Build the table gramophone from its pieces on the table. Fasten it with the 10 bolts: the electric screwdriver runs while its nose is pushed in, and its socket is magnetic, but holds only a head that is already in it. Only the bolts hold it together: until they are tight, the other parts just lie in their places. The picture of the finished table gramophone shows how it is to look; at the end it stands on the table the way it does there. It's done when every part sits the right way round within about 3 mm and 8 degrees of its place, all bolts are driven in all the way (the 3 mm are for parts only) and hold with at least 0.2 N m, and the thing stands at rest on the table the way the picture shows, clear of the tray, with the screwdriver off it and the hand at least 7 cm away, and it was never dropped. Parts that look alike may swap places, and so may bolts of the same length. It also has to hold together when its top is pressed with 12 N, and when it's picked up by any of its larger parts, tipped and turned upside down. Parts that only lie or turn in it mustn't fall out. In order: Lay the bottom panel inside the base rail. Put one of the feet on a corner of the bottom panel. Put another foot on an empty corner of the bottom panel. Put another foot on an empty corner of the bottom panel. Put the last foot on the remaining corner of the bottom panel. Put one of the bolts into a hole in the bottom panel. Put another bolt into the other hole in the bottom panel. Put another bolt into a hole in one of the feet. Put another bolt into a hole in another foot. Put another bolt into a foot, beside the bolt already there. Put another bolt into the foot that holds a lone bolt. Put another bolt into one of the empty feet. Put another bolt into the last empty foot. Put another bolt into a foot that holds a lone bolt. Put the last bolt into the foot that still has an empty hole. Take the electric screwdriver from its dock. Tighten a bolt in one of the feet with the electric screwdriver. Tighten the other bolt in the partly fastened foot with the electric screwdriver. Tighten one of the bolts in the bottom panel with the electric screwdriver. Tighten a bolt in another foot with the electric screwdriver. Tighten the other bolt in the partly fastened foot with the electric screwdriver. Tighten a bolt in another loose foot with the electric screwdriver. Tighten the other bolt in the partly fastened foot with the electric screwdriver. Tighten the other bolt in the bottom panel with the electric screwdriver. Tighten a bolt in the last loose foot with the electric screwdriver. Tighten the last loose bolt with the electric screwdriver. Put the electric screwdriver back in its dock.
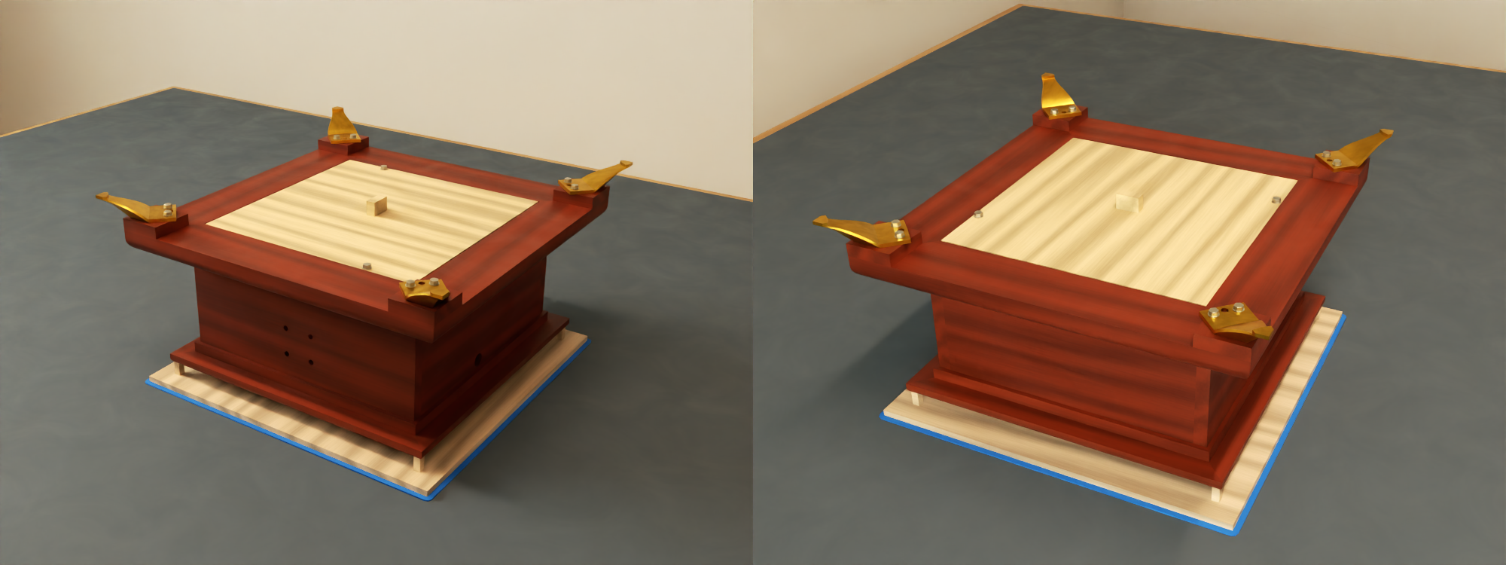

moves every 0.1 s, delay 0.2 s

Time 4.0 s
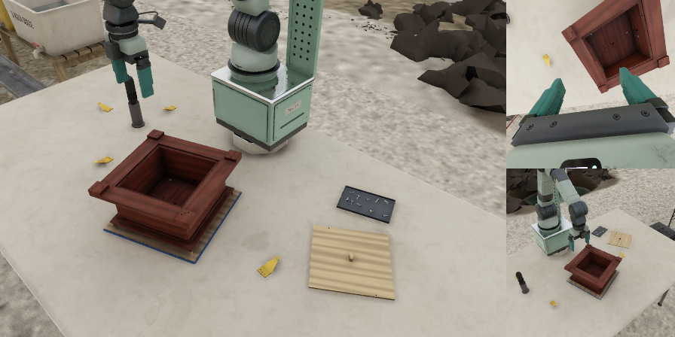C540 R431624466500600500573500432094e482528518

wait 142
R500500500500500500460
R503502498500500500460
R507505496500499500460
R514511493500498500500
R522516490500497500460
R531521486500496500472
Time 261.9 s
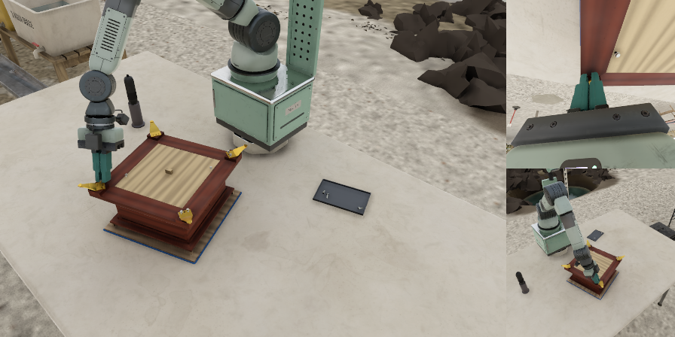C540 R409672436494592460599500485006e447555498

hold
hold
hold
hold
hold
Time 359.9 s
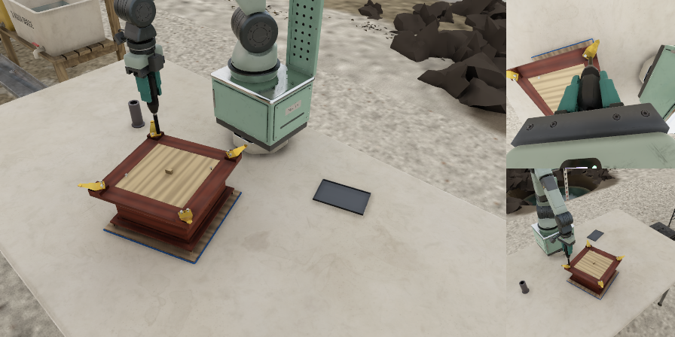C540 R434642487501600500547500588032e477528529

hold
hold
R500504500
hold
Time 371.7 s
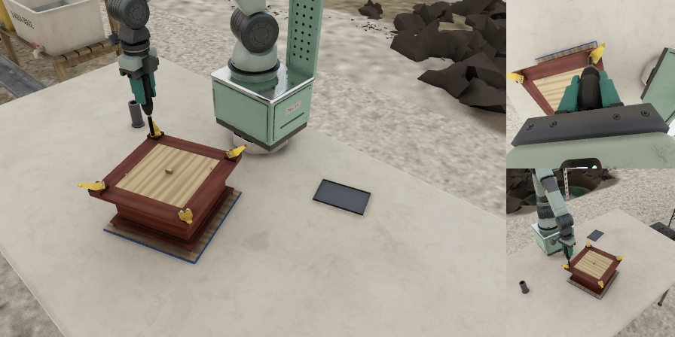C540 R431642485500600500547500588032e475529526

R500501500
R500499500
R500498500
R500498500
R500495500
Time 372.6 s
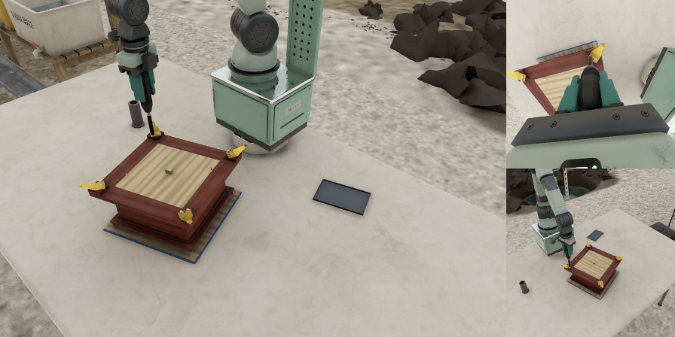C540 R430639483500600500548500588032e475528526

R489496448
R489500447
R491502449
R493504457
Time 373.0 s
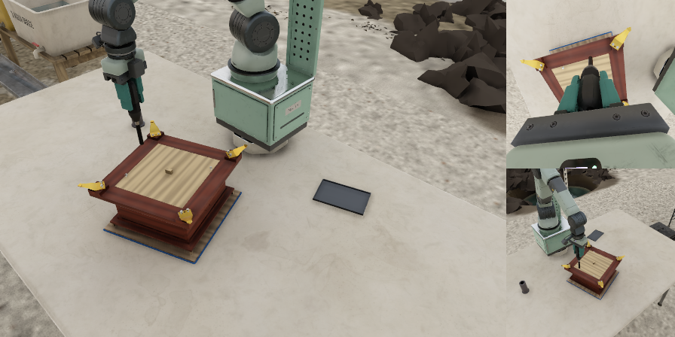C540 R426636462500600500547500588032e466535515

R494505466
R495505477
R497504487
R499502494
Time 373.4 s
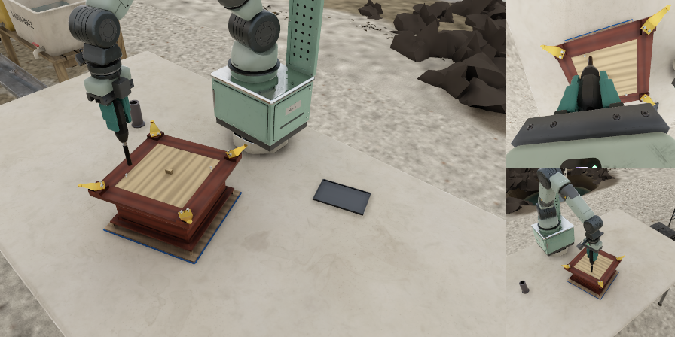C540 R423638444500600500547500588032e460542505

hold
hold
hold
hold
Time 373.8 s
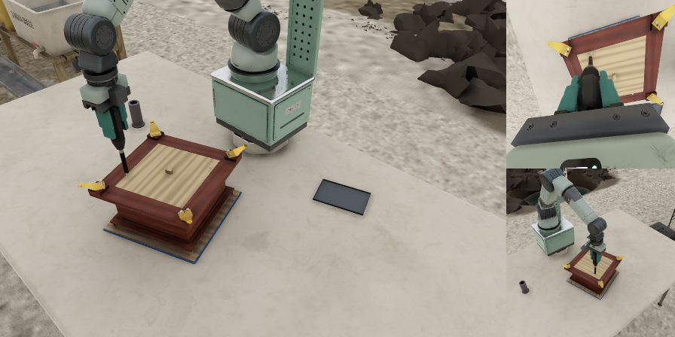C540 R423639442500600500547500588032e460542504

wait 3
R499500500
R498503502
R496506504
R497508504
R498508503
R499507501
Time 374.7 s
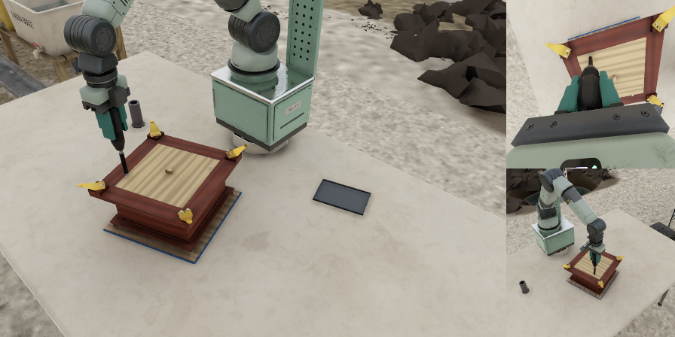C540 R422641443500600500547500588032e459543504

R500507501
R500506500
R499504500
hold
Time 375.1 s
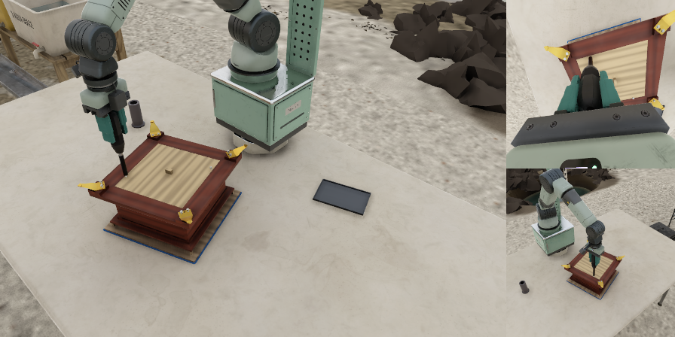C540 R421643444500600500547500588032e458544504

R498504500
hold
R499504500
hold
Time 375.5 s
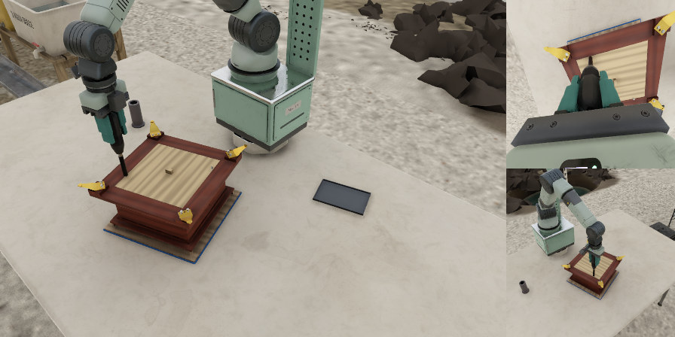C540 R421644444501600500547500588032e457544504

R500504500
hold
R500504500
hold
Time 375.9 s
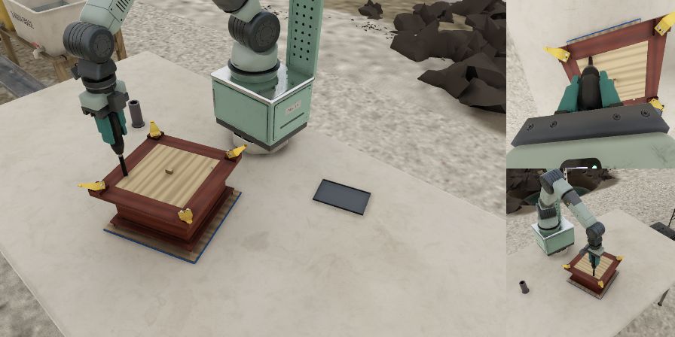C540 R421644444501600500547500588032e457544503

R500504500
R500504500
hold
R500504500
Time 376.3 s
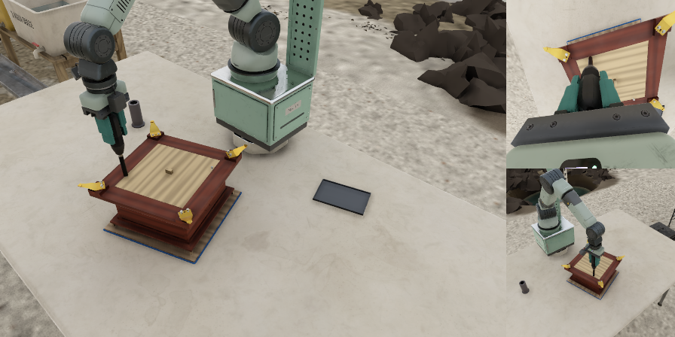C540 R421644444500600500547500588032e457544503

R500505500
hold
hold
hold
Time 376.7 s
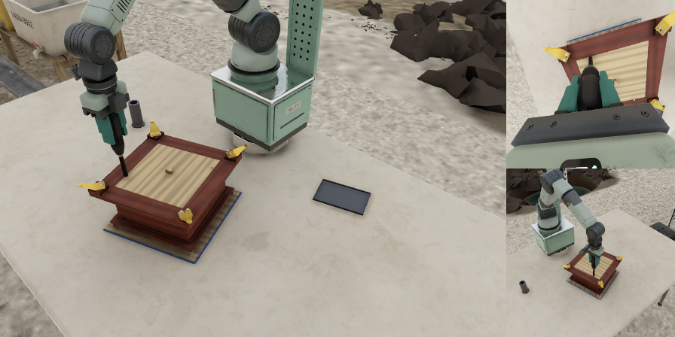C540 R421645444500600500547500588032e457544503

hold
hold
hold
R500505500
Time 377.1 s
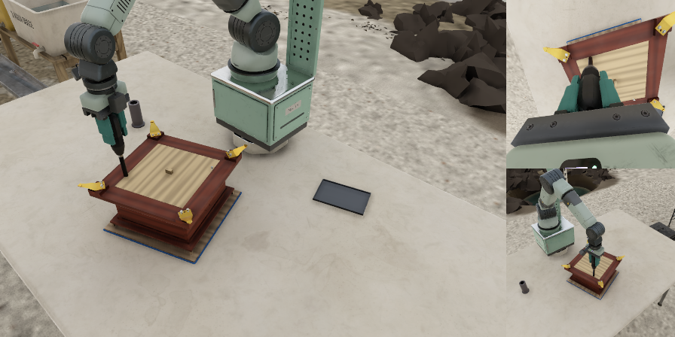C540 R421645444500600500547500588032e457544503

hold
hold
hold
hold
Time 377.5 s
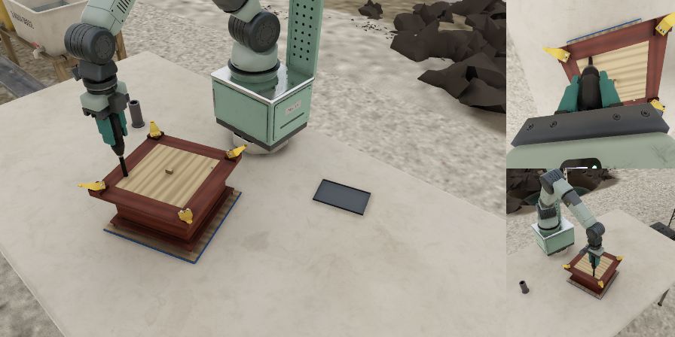C540 R421645444500600500547500588032e457544503

hold
hold
hold
R500505500
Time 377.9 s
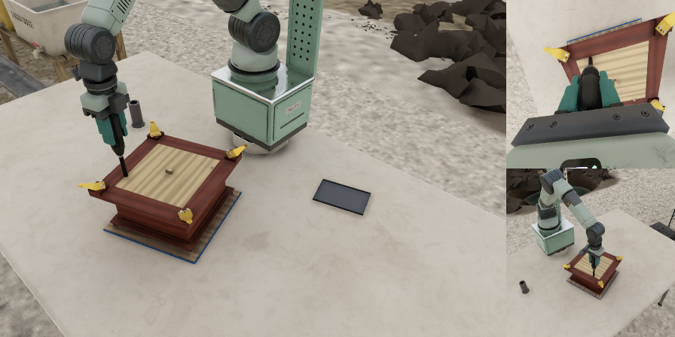C540 R421645444500600500547500588032e457544503

hold
hold
hold
hold
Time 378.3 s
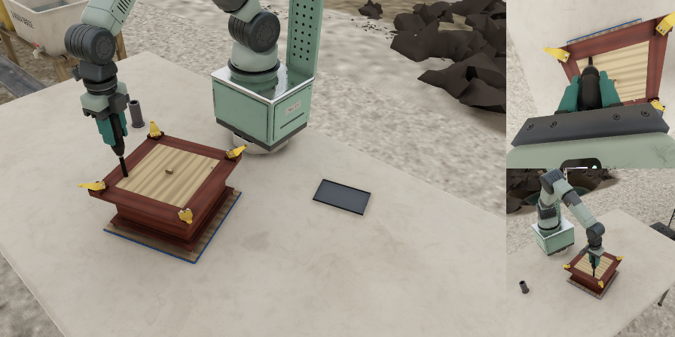C540 R421645444500600500547500588032e457544503

hold
hold
hold
hold
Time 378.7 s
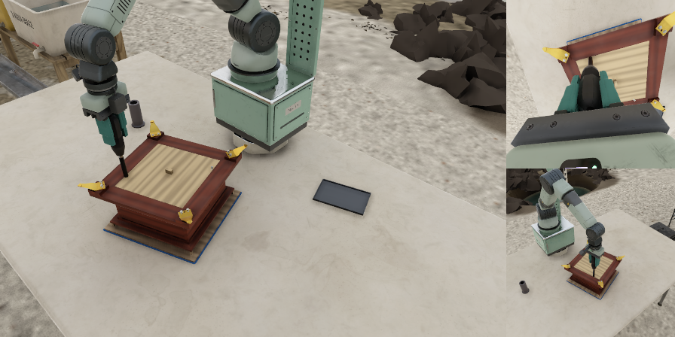C540 R421645444500600500547500588032e457544503

R500505500
hold
hold
hold
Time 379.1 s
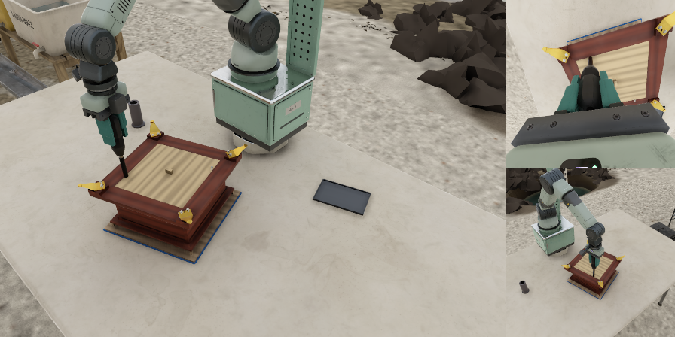C540 R421645444500600500547500588032e457545503

hold
hold
hold
hold
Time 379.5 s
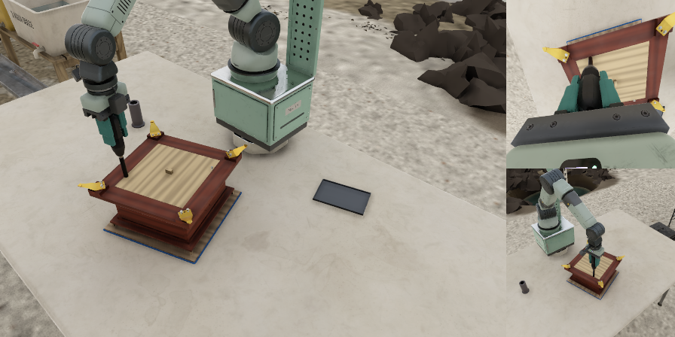C540 R421645444500600500547500588032e457544503

hold
hold
hold
Re492503503
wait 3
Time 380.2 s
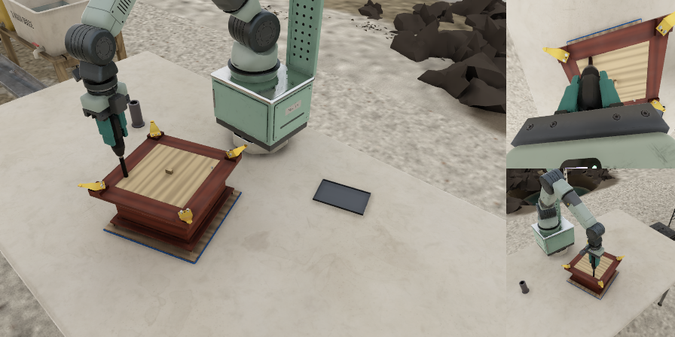C540 R421645444500600500547500588032e456545504

hold
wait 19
R500502500
R500500500
R500499500
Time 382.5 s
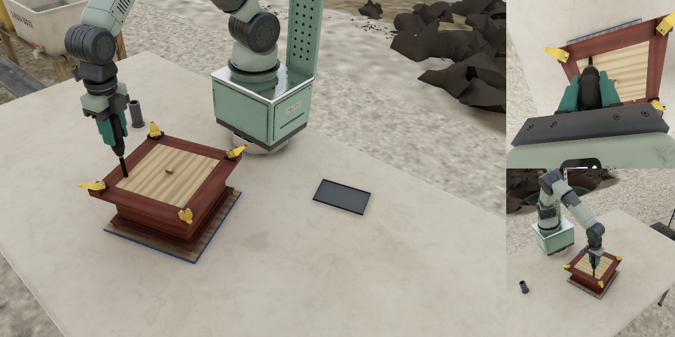C540 R421645444500600500547500588032e456545504

R500499500
R500496500
R499492500
R493480493
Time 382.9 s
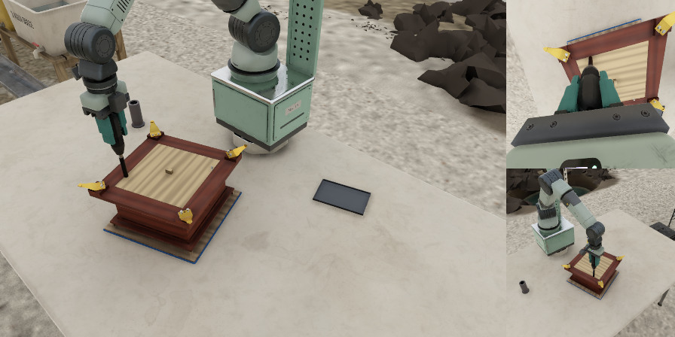C540 R421644444500600500547500588032e456544505

R485469485
R480476480
R477490477
R482502482
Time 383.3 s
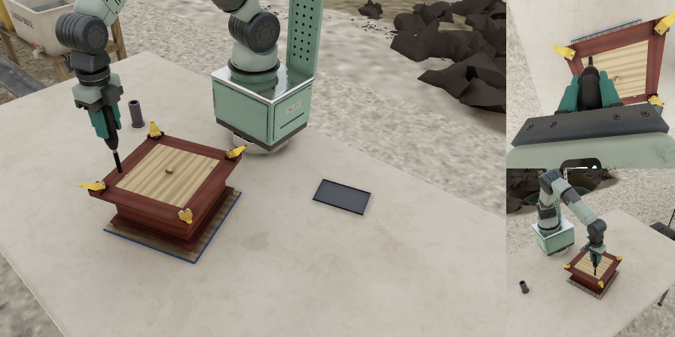C540 R417635439500600500547500588032e455546503

R490506490
R495504495
hold
hold
